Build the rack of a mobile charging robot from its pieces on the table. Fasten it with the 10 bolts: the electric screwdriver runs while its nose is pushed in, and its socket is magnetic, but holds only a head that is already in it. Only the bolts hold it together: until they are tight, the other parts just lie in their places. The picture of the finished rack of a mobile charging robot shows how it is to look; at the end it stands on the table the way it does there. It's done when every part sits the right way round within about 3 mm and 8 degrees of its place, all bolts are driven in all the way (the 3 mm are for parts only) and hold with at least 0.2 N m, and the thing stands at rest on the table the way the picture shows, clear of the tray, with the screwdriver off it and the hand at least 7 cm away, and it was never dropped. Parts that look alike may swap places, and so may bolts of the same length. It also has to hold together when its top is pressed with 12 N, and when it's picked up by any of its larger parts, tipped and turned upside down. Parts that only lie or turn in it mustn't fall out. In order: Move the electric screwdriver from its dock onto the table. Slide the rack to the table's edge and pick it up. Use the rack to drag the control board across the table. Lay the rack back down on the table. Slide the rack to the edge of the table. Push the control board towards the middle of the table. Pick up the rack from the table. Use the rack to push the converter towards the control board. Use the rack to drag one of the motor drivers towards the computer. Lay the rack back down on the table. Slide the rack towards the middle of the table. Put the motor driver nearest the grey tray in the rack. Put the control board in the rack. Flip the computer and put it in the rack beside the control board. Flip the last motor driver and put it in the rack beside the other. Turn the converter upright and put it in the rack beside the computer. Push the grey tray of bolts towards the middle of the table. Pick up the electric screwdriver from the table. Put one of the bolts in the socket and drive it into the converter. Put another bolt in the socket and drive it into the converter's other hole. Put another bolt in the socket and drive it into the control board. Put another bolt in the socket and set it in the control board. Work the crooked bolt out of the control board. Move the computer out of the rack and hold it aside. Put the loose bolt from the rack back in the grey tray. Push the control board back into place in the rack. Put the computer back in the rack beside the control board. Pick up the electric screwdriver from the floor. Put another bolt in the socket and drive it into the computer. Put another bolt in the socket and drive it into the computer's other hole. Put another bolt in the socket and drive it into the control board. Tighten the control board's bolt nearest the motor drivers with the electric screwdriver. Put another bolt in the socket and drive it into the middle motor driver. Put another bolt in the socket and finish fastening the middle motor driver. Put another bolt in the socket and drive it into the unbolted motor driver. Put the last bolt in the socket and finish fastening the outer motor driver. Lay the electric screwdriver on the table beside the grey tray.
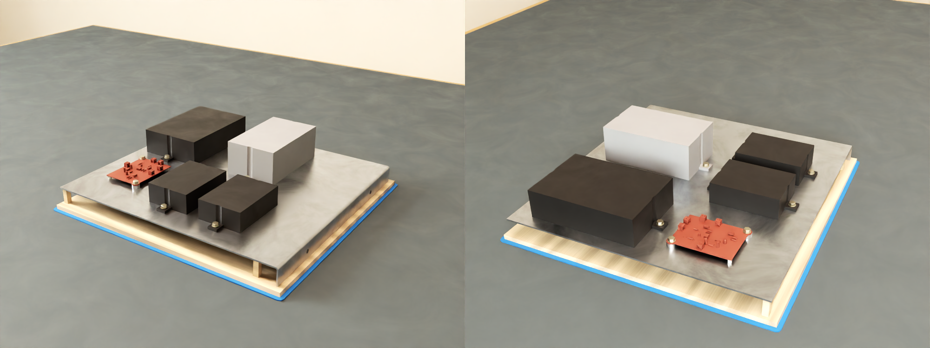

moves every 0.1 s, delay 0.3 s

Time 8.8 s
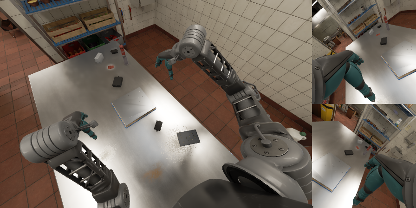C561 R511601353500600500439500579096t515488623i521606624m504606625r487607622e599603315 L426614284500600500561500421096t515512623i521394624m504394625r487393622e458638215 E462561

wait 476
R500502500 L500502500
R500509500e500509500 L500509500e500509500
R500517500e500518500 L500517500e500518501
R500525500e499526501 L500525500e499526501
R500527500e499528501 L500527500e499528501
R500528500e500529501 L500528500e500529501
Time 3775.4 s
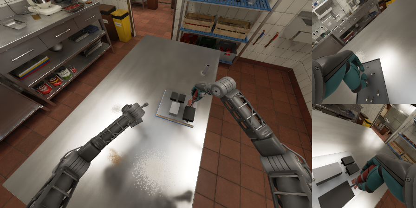C558 R564636350499600495480505598027t515525624i524566625m506567625r490543556e615608252 L455669335499600501579502438002t517465606i518441608m506457574r490460566e412628253 E500558

R502499499
hold
R500499499
R499499499
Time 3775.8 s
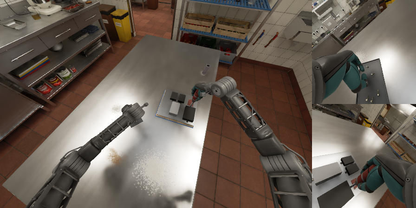C558 R565636350499600495480505598027t515525624i524566625m506567625r490543556e615608252 L455669335499600501579502438002t517465606i518441608m506457574r490460566e412628253 E500558

R498499500
hold
R499499501
R500499502
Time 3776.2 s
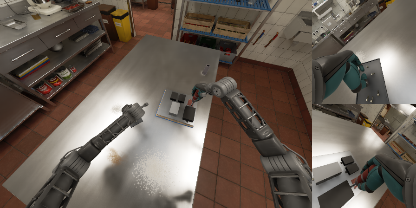C558 R565636350499600495480505598027t515525624i524566625m506567625r490543556e615608252 L455669335499600501579502438002t517465606i518441608m506457574r490460566e412628253 E500558

hold
hold
R501498501
hold
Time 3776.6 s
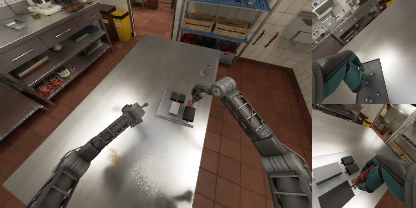C558 R564637350499600495480505598027t515525624i524566625m506567625r490543556e615608252 L455669335499600501579502438002t517465606i518441608m506457574r490460566e412628253 E500558

R502498500
R501499499
hold
R499500499
R498500500
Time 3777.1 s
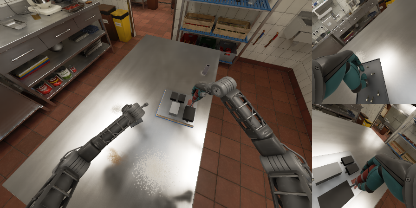C558 R565636350499600495480505598027t515525624i524566625m506567625r490543556e615608252 L455669335499600501579502438002t517465606i518441608m506457574r490460566e412628253 E500558

hold
R499500501t504531489
hold
R500500501
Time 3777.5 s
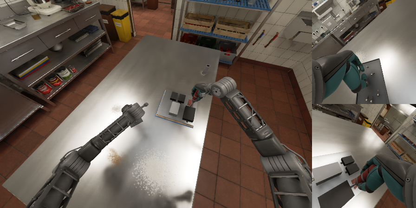C558 R564636350499600495480505598027t515525624i524566625m506567625r490543556e615608252 L455669335499600501579502438002t517465606i518441608m506457574r490460566e412628253 E500558

hold
R501500501
R500501500
hold
hold
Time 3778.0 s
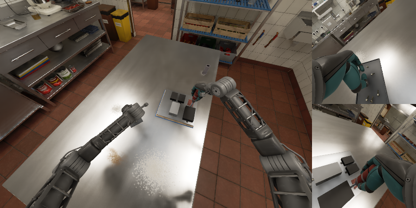C558 R564636350499600495480505598027t515525624i524566625m506567625r490543556e615608252 L455669335499600501579502438002t517465606i518441608m506457574r490460566e412628253 E500558

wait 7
R500499500
R500498500
R499498500
R498498500
R498498499t503531489
R500498499
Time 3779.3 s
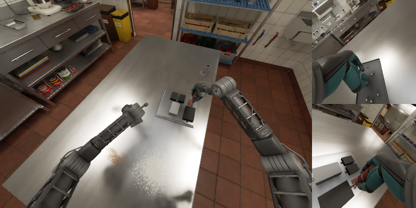C558 R564636350499600494480505598027t515525624i524566625m506567625r490543556e615608252 L455669335499600501579502438002t517465606i518441608m506457574r490460566e412628253 E500558

R502498499
R503498500
R503499501
R502499503
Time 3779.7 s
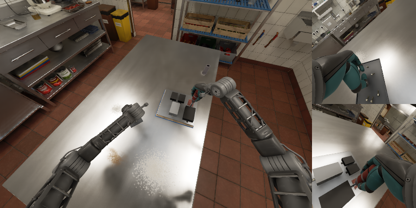C558 R564636349499600495480505598027t515525624i524566625m506567625r490543556e615608252 L455669335499600501579502438002t517465606i518441608m506457574r490460566e412628253 E500558

hold
R499499503
R498499502
R498499501
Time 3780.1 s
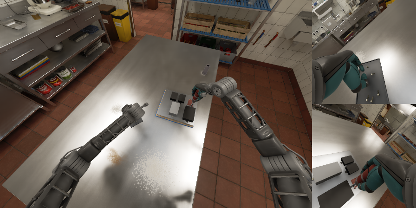C558 R565636350499600495480505598027t515525624i524566625m506567625r490543556e615608252 L455669335499600501579502438002t517465606i518441608m506457574r490460566e412628253 E500558

R498499499
R498499498
R499499498e503497499
R501499499
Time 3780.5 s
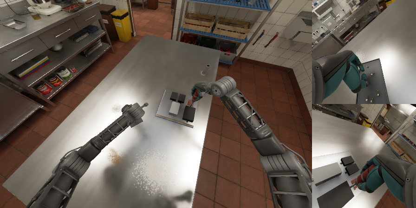C558 R564636350499600495480505598027t515525624i524566625m506567625r490543556e614608253 L455669335499600501579502438002t517465606i518441608m506457574r490460566e412628253 E500558

R502499499
R503499499
R502499501
R502499502
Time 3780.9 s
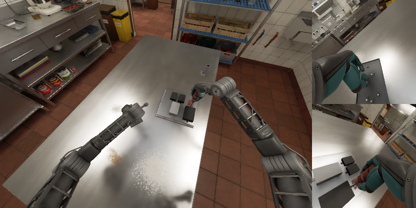C558 R564636350499600495480505598027t515525624i524566625m506567625r490543556e615607252 L455669335499600501579502438002t517465606i518441608m506457574r490460566e412628253 E500558

R500499503
hold
R499499502
R499499501
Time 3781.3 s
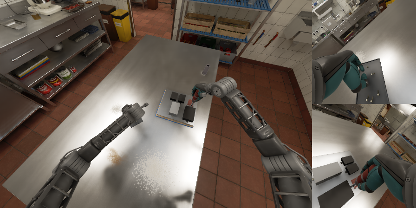C558 R565636350499600495480505598027t515525624i524566625m506567625r490543556e615607252 L455669335499600501579502438002t517465606i518441608m506457574r490460566e412628253 E500558

R498499500
R498499498
hold
R501499498
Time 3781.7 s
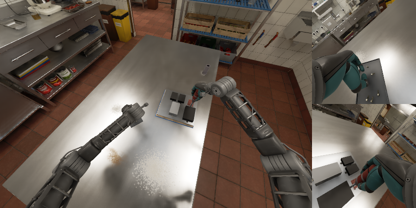C558 R564636350499600495480505598027t515525624i524566625m506567625r490543556e615607253 L455669335499600501579502438002t517465606i518441608m506457574r490460566e412628253 E500558

R502500499
R502500500
R502500501
R502500501
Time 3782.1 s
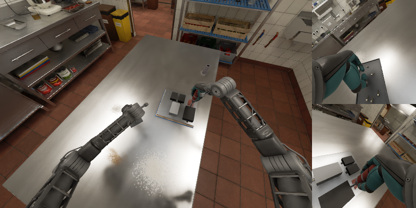C558 R564636349499600495480505598027t515525624i524566625m506567625r490543556e615607252 L455669335499600501579502438002t517465606i518441608m506457574r490460566e412628253 E500558

R501500502
hold
R499500501
R498499501
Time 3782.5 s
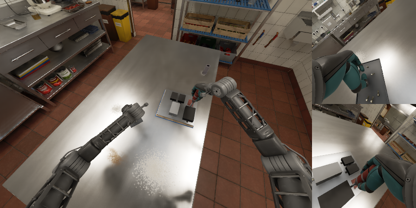C558 R565636350498600495480505598027t515525624i524566625m506567625r490543556e615607252 L455669335499600501579502438002t517465606i518441608m506457574r490460566e412628253 E500558

hold
R499498500
hold
R501500499
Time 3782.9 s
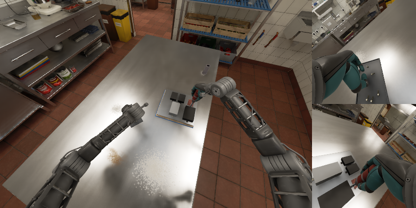C558 R564637350499600494480505598027t515525624i524566625m506567625r490543556e615607253 L455669335499600501579502438002t517465606i518441608m506457574r490460566e412628253 E500558

R501500500
hold
hold
hold
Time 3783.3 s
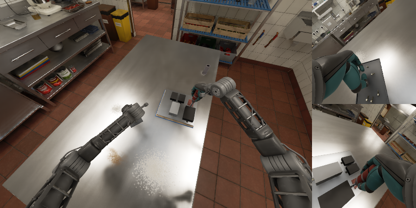C558 R564637350499600495480505598027t515525624i524566625m506567625r490543556e615607252 L455669335499600501579502438002t517465606i518441608m506457574r490460566e412628253 E500558

hold
hold
Rt502531489
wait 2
Rt503531489
hold
R500500500
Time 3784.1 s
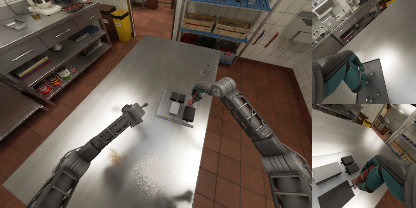C558 R564637350499600495480505598027t515525624i524566625m506567625r490543556e615607252 L455669335499600501579502438002t517465606i518441608m506457574r490460566e412628253 E500558

hold
R500500500
hold
hold
hold
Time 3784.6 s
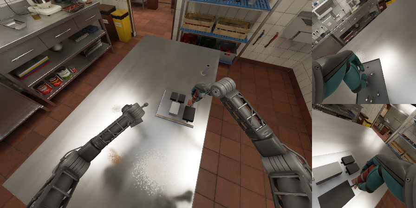C558 R564637350499600495480505598027t515525624i524566625m506567625r490543556e615607252 L455669335499600501579502438002t517465606i518441608m506457574r490460566e412628253 E500558

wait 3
R500499501
R500501501
R500503501
R500504500
R500504500
R500505499 L500500500
R500505499
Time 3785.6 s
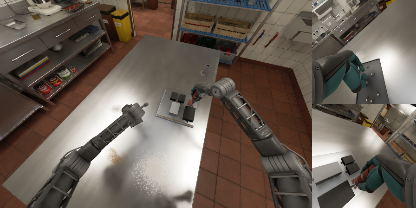C558 R564638350499600495480505598027t515525624i524566625m506567625r490543556e615608252 L455669335499600501579502438002t517465606i518441608m506457574r490460566e412628253 E500558

hold
R500505500
hold
R500505499t504531489
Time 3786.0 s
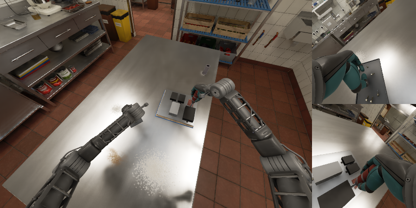C558 R564638350499600495480505598027t515525624i524566625m506567625r490543556e615608252 L455669335499600501579502438002t517465606i518441608m506457574r490460566e412628253 E500558

R500505499
R500506499
Rm500487495
hold
